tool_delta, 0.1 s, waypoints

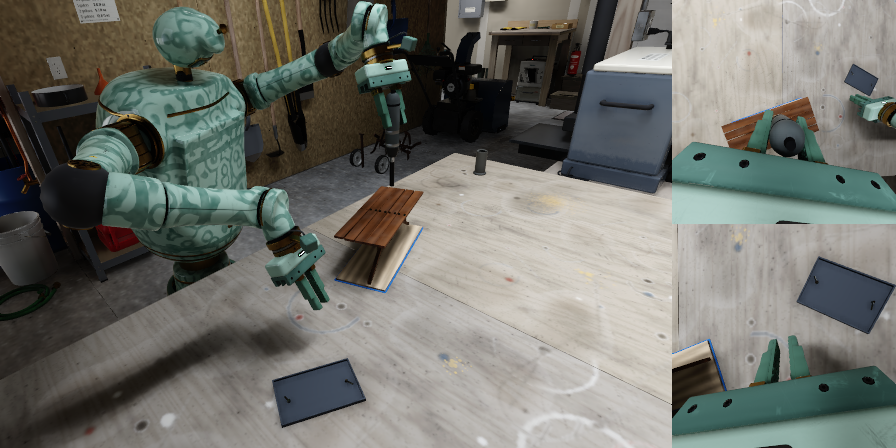R -65 506 609, 40 90 -20, -56 6 -83, 14. L 114 229 868, 22 91 -34, -85 0 -53, 31. Base. Camera 601, -3 48 87, 100 6 0

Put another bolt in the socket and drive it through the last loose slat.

R504530510493487508500 L501500500499500500469
